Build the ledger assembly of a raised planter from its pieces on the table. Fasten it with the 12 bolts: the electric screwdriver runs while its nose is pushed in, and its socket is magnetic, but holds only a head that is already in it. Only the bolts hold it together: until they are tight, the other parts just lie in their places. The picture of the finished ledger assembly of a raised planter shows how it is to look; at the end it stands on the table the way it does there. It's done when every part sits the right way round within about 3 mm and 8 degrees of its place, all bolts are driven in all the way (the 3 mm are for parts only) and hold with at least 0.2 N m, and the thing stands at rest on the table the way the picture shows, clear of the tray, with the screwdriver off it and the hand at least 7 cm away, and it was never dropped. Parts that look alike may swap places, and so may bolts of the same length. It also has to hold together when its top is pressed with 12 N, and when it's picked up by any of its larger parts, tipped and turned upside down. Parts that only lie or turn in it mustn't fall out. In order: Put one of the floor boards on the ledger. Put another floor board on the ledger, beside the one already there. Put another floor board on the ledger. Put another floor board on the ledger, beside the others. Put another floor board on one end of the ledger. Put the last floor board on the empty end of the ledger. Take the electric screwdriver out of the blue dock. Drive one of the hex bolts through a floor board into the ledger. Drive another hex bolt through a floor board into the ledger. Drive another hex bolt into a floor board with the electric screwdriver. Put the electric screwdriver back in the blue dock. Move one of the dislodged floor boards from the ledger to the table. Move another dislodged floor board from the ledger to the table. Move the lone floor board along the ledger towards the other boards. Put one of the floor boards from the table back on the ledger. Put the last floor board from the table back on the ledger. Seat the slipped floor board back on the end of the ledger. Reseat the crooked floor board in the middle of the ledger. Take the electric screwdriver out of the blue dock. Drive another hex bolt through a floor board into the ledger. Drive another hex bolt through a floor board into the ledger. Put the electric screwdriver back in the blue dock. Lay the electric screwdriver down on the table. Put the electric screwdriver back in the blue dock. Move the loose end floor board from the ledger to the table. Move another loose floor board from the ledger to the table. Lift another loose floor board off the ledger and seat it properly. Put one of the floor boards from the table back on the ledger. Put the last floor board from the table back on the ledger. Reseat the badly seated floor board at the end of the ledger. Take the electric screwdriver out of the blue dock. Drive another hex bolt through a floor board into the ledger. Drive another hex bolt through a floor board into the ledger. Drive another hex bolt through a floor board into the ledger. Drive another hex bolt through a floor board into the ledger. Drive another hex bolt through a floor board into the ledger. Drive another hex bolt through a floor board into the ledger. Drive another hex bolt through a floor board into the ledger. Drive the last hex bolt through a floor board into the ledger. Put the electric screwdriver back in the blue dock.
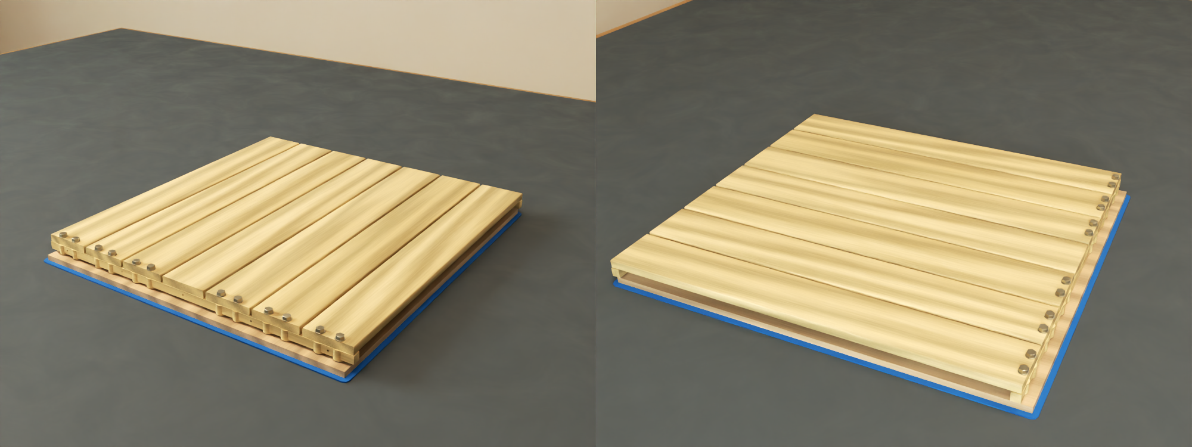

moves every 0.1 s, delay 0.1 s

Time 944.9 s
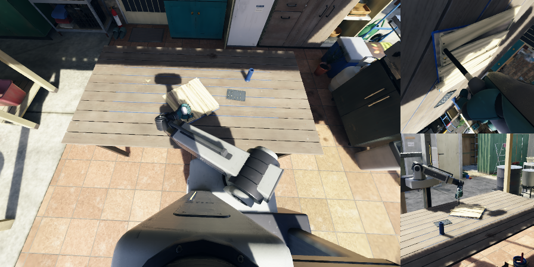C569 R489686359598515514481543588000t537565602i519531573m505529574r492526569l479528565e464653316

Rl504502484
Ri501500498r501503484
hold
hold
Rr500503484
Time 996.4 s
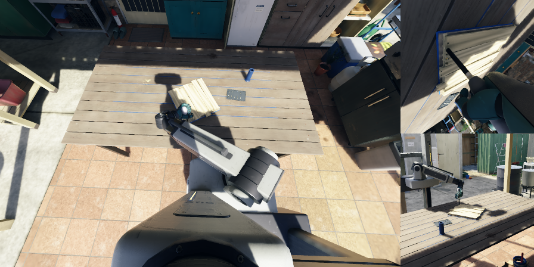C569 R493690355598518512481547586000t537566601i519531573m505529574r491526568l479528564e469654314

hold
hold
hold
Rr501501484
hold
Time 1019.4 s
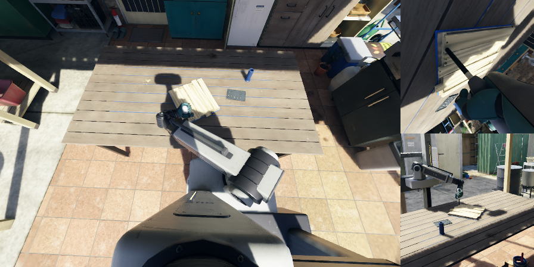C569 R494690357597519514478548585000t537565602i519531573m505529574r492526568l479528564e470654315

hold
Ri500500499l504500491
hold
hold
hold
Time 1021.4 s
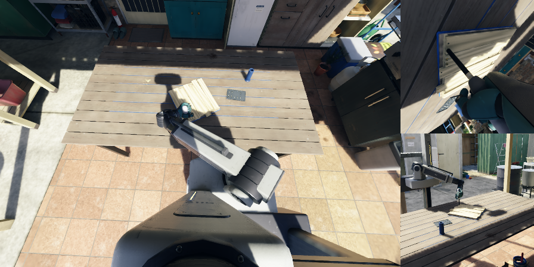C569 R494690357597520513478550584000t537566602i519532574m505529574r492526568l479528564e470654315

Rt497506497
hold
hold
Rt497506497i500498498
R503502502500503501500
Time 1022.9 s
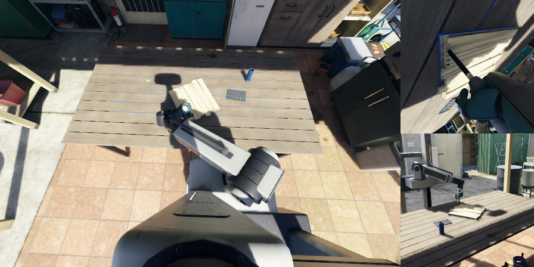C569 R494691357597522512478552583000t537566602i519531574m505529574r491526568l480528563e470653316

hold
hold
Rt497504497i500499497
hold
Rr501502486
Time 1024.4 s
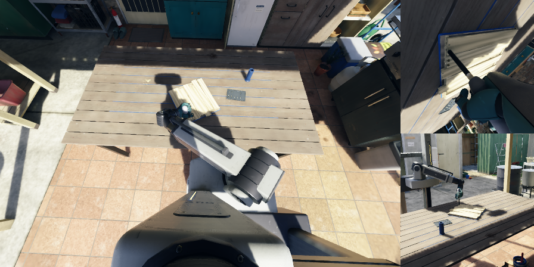C569 R494691357597522512478552582000t537565601i519531574m505529574r492526568l480528564e470653316

hold
Rt497505498
hold
Rl503500497
hold
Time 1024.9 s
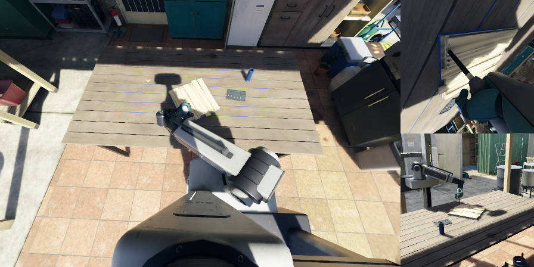C569 R494691357597522512478552582000t537565602i519531574m505529574r492526568l480528564e470653316

hold
hold
Rt497506497l504501497
hold
hold
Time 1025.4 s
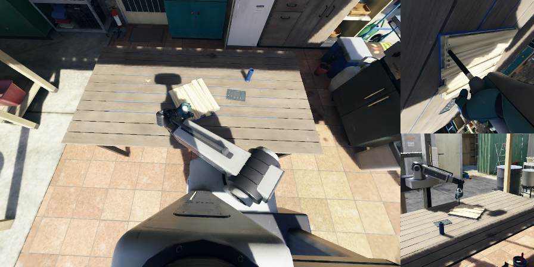C569 R494691357597522512478552582000t537565602i519531574m505529574r492526568l481528564e470653316

hold
hold
Rr500502488
hold
hold
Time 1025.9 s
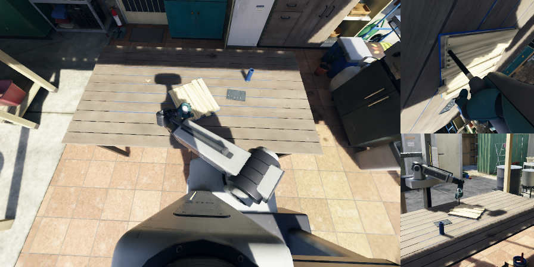C569 R494691357597522512478553582000t537565602i519531574m505529574r492526568l481529564e470653316

hold
hold
hold
Rt497507496
hold
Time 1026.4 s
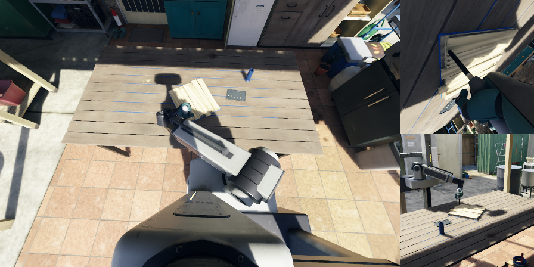C569 R494691357597522512478553582000t537565602i519531574m505529574r492526568l481529564e470653316

Rr501501488l504501498
hold
hold
hold
hold
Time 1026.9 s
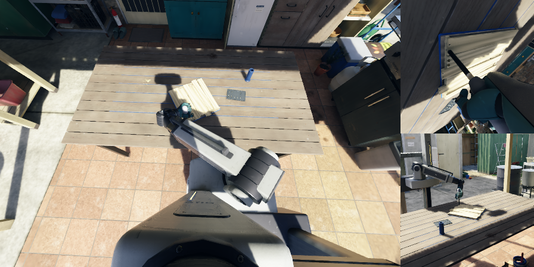C569 R494691357597522512478553582000t537565602i519532574m505529574r492527568l481529564e470653316

R503502502499502500500r500500488
R503502503498502500500t498506496
hold
R504502502499501501500
Rl504500498
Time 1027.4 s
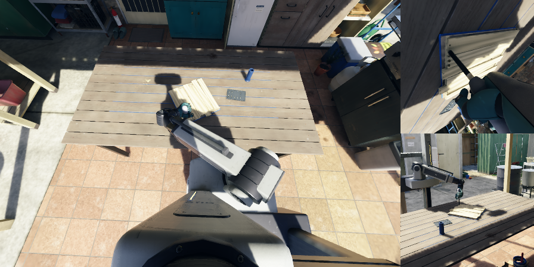C569 R494691357597522511478554582000t537566601i519532574m505529574r492526568l481529564e471653316

hold
Rr500500489
Rt497506497
hold
hold
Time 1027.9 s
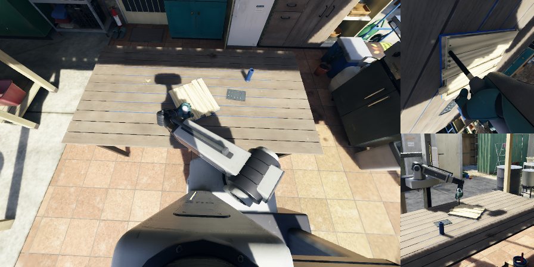C569 R494691357597523512477554581000t537565601i519532574m505529574r492526568l481528564e471652316

Rl504501498
hold
Rl503501498
Rl504501498
hold
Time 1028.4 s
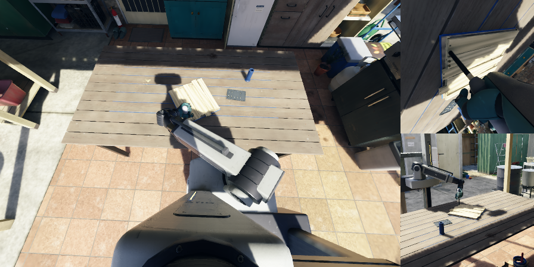C569 R494691357597523511478554581000t537565602i519532574m505529574r492526568l481529564e471652316

R503502502499502500500i500498497l503501498
R503502503498502500500l504501498
R504502503498501500500
R504502502498501500500
R504502502498502500500r500499490
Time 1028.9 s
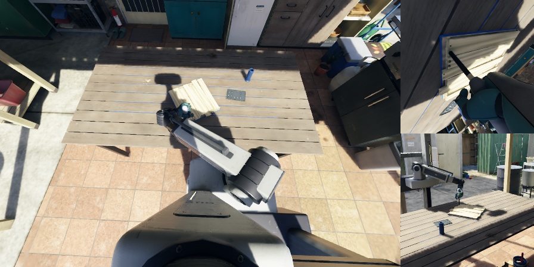C569 R494691357597523512477555580000t537565602i519532574m505529574r492526568l481529564e471652316

hold
Rt497506497l503501499
Rr500500490l504501499
Rl502500500
Rl501500500
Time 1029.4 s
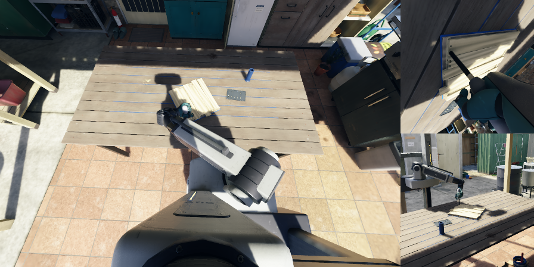C569 R494691357597523511478555580000t537565602i519532574m505529574r492526568l481529564e471652317

hold
Rl501500500
Ri500498496
Rr500500491
hold
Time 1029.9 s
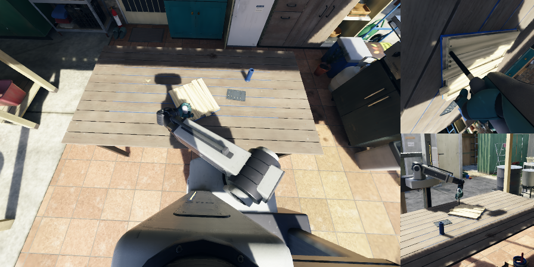C569 R494691357597523511478555580000t537565602i519532574m505529574r492526568l480528565e471652317

hold
hold
hold
Rr500501491
hold
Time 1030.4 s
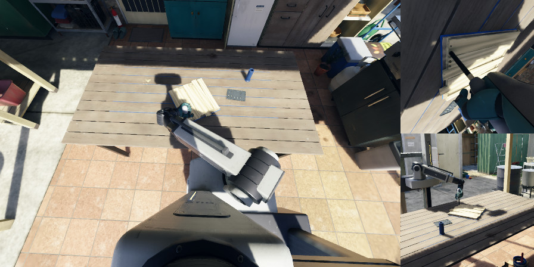C569 R494691357597523511478555580000t537565602i519532574m505529574r491526568l480528565e471652317

hold
Rr501501491
hold
hold
hold
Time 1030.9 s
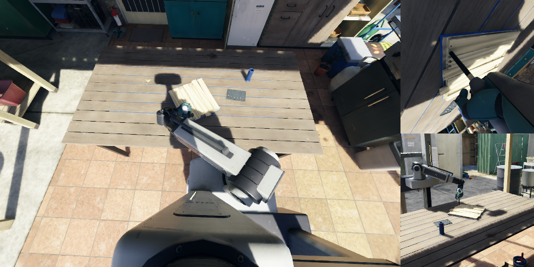C569 R494691357597523511478555580000t537565602i519532574m505529574r492526568l480528565e471652317

Rr501501492
Rl502501499
Rl503501499
Rt496506496
hold
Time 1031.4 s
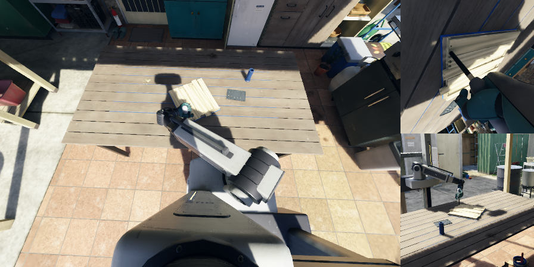C569 R494691357597523511478555580000t537565602i519532574m505529574r492526568l481529565e471652317

hold
Rr500500492
Rl503500499
hold
Ri500498495
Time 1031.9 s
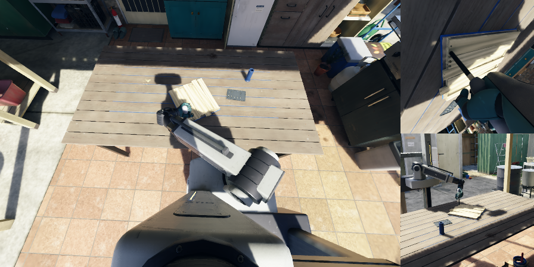C569 R494691357597523511478555580000t536566601i519532574m505529574r492526568l481529565e471652317

hold
hold
Rt497505497
hold
hold
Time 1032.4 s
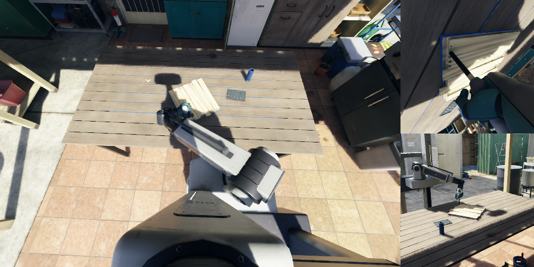C569 R494691357597523512477555580000t536565601i519531573m505529574r492526568l481528565e471652317

Rt498505498l503501499
hold
Ri500498496l504501499
hold
Rl502500499
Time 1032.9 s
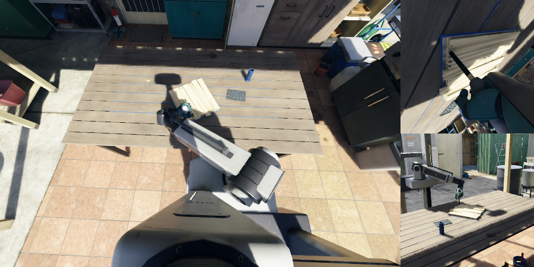C569 R494691357597523511478555580000t537565602i519531573m505529574r492526568l482529565e471652317

Rl501500499
Rt497506496r499500492
hold
Rl501500499
hold
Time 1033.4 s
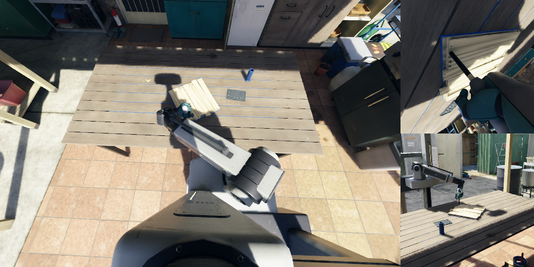C569 R494691357597523511478555580000t537565602i519531574m505529574r491526568l480528564e471652317

R504501502498502500500l501500500
Rl502500500
R504502503498502500500t498506497
R504502503497501500500r501500493
hold
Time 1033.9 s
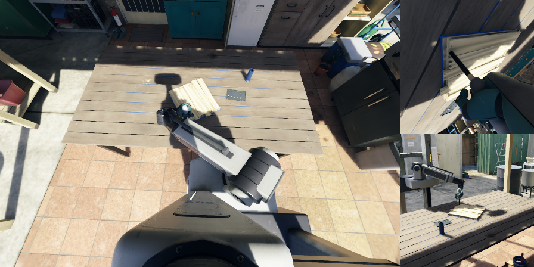C569 R494691357597523510478556580000t537565602i519531574m505529574r491526568l480528565e471652317

R504501502
hold
hold
hold
hold
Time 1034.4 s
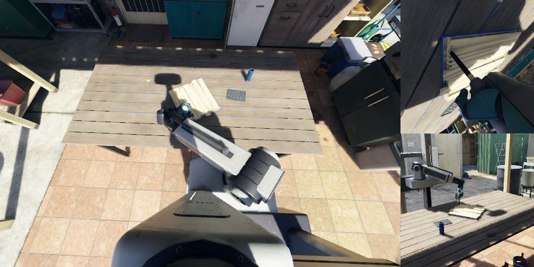C569 R494691357597523511477557579000t537565602i519531574m505529574r492526568l481528565e471652317

hold
hold
hold
hold
hold
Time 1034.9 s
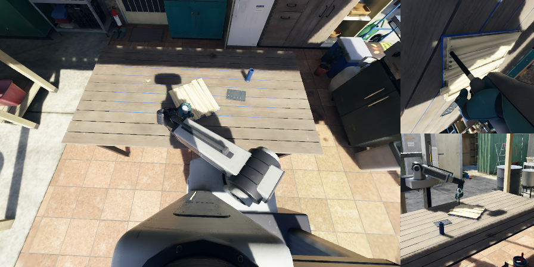C569 R494691357597523511477557579000t537565602i519531574m505529574r492526568l481528565e471652317

hold
hold
R504502503497502500500i501498496
hold
R505502503497502500500
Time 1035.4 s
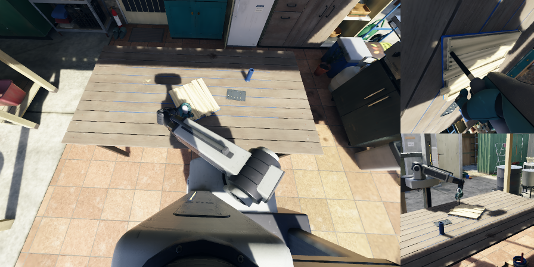C569 R494692357597524510478557579000t537565602i519531574m505529574r492526568l481528565e471652318

hold
R504502503i500498496
hold
Rr500500494
hold
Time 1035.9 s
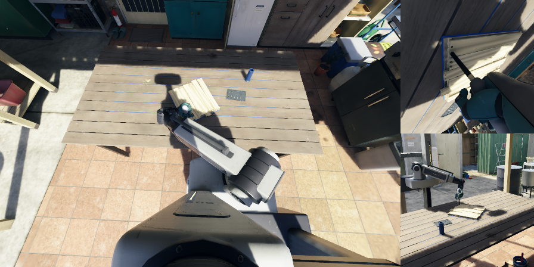C569 R494692357597524511477558578000t537565602i520531574m505529574r492526568l481528565e471652318

R505502503
Ri499499496
hold
hold
hold
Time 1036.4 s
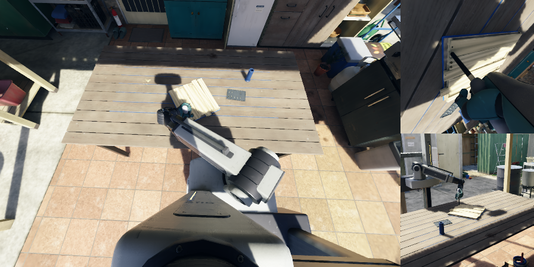C569 R494692357596524511477558578000t537565602i519532573m505529574r492526568l481528565e471652318

Ri500498496
hold
hold
hold
hold
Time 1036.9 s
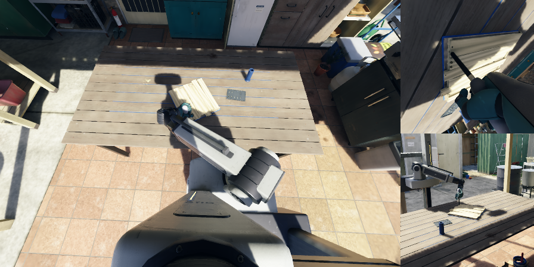C569 R494692357597524511477558578000t537565602i519532573m505529574r492526568l481528565e471652318

hold
Rr500500495
hold
Rt496507496
hold
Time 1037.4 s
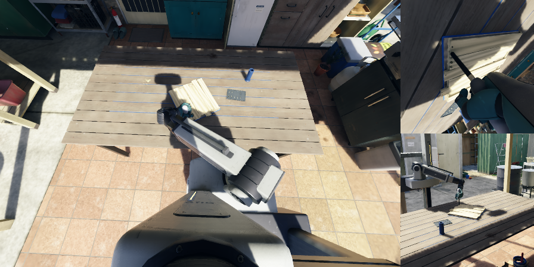C569 R494692357597524510477558578000t537565602i519532573m505529574r492526568l481528565e471652318

hold
hold
hold
hold
hold
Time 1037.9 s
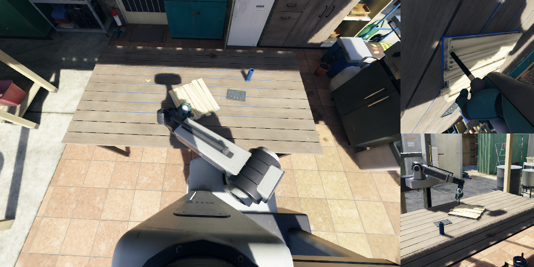C569 R494692357596524511477558578000t537565602i519532573m505529574r492526568l481528565e471652318

hold
hold
hold
hold
hold
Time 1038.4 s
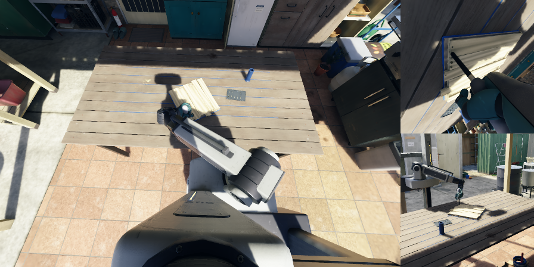C569 R494692357597524511477558578000t537565602i519532573m505529574r492526568l481528565e471652318

hold
Rt497506497
Rr500500496
hold
hold
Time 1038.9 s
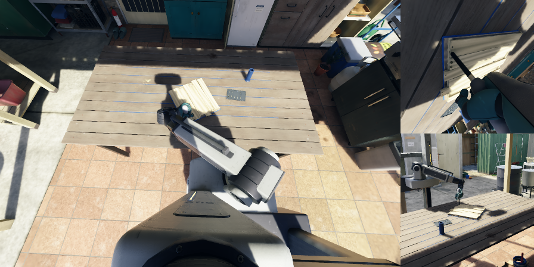C569 R494692357597524511477558578000t537565602i519532573m505529574r492526568l481528565e471652318

Ri501497496
hold
Rt498506496
hold
Rr501500496
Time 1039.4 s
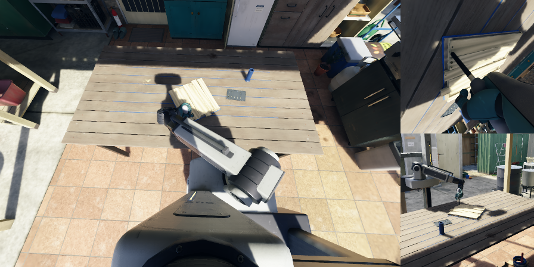C569 R494692357597524511477558578000t537565602i520531574m505529574r492526568l481528565e471652318

hold
Ri500498496
hold
hold
hold
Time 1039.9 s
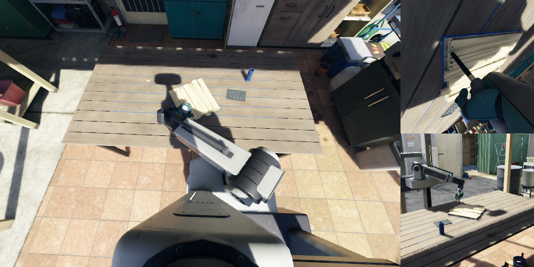C569 R494692357597524510477558578000t537565601i519531574m505529574r492526568l481528565e471652318

Ri499499495
R504502504r500500496
R504502504497502500500
R504502504
R504502504497503500500
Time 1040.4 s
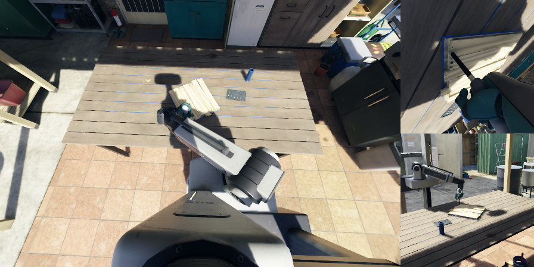C569 R494692357596524511477559578000t537565602i519532573m505529574r492526568l481528565e471652318

R504502504497503500500i500498496
Rr500500496
hold
hold
hold
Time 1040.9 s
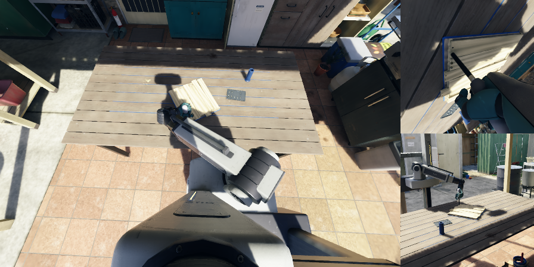C569 R494692357596524511477559577000t537565602i519531573m505529574r492526568l481528565e471652319

Rt497506497r499499496
hold
hold
hold
Rr500500496
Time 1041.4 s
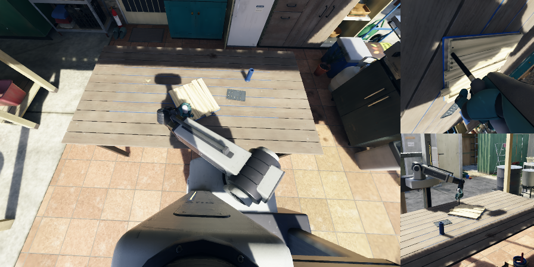C569 R494692357596524511476559577000t537565602i519531573m505529574r491526568l481528565e471652319

hold
Rt497507496i500498497
R505502504497503500500
R505502504
R505502505497503500500
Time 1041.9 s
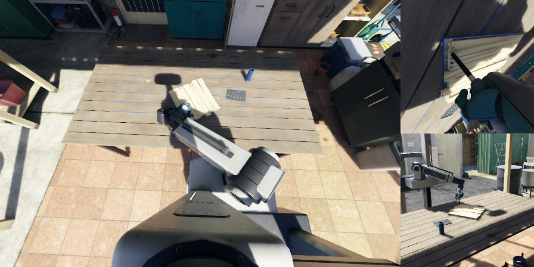C569 R494692357596524511476559577000t537565602i519531574m505529574r491526568l481528564e471652319

R505502505496504500500
R505502505
hold
Rt496507496
Ri501499496
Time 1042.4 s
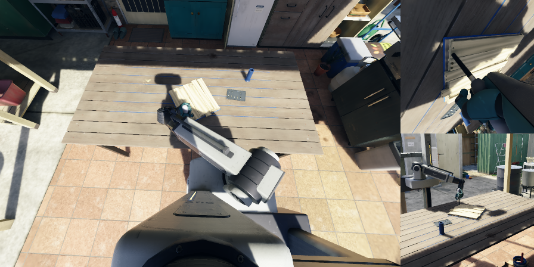C569 R494692358596525511476560576000t537565602i519531574m505529574r491526568l481528564e471652319

Rr501501497
hold
Ri500499496
Rt497507496
hold
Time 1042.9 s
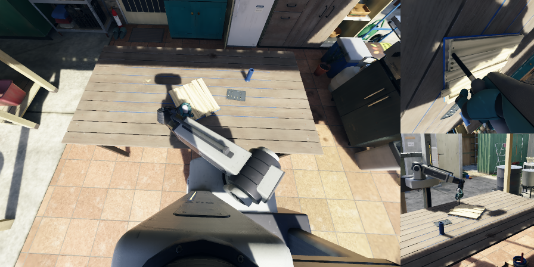C569 R494692358596525511476560576000t537565602i519532573m505529574r492526568l481528564e471652319

Rr500500497
hold
Ri500498496
hold
hold
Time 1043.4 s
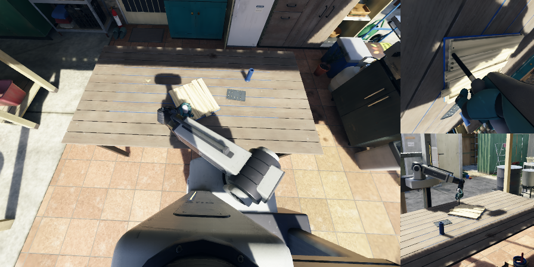C569 R494692358596525511476560576000t537565602i519532573m505529574r492526568l481528564e471652319

hold
Rr499500497
hold
hold
hold
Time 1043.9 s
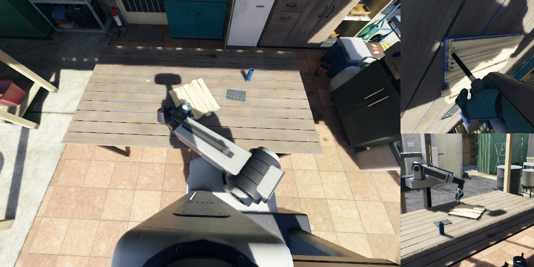C569 R494692358596525511476560576000t537565602i519532573m505529574r491526568l481528564e471652319

hold
hold
Ri499498496r500499497
hold
Rt497506496
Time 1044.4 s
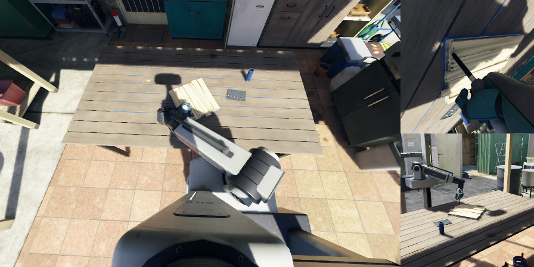C569 R494692358596525511476560576000t537565602i519532573m505529574r491526568l481528564e471652319

hold
hold
Rr500500497
Ri500498496
hold
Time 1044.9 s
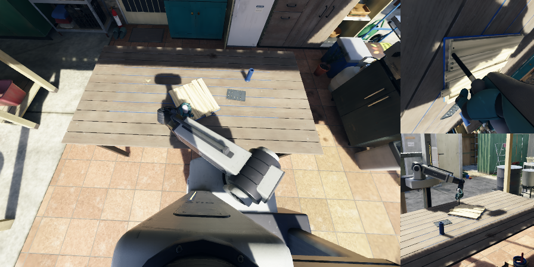C569 R494692358596525511476561576000t537565601i519531573m505529574r492526568l481528564e471652319

hold
hold
hold
Ri501498497
hold
